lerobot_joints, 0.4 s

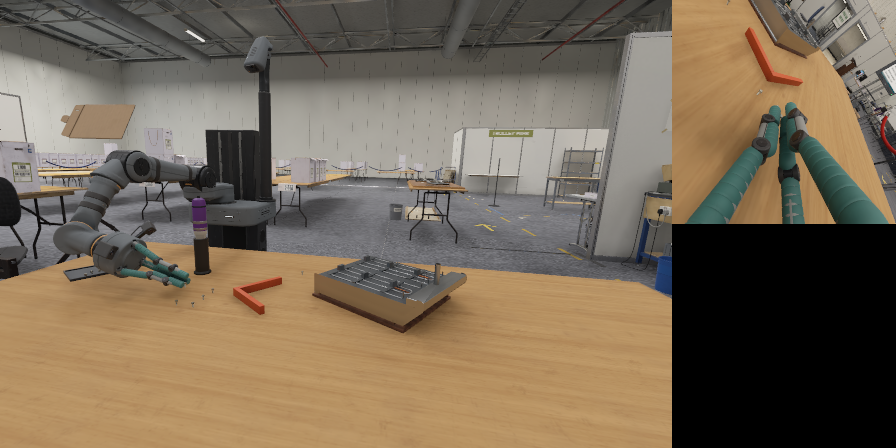R joints -6 11 73 71 48 95 -82, 665 263 805, 0 96 -28, 2 28 96, 9. Torso joints 631. Base. Camera 1300 749 1086, -96 -18 -19, -19 98 2
{"j1.pos": -6.4, "j2.pos": 11.1, "j3.pos": 73.2, "j4.pos": 71.3, "j5.pos": 47.7, "j6.pos": 94.8, "j7.pos": -81.7, "grip.pos": 7, "t1.pos": 631.5, "forward.pos": 0.0, "left.pos": 0.0, "turn_left.pos": 0.0}

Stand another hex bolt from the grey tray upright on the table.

{"j1.pos": -6.5, "j2.pos": 10.7, "j3.pos": 77.4, "j4.pos": 68.5, "j5.pos": 49.5, "j6.pos": 95.2, "j7.pos": -84.1, "grip.pos": 6, "t1.pos": 631.5, "forward.pos": 0.0, "left.pos": 0.0, "turn_left.pos": 0.0}
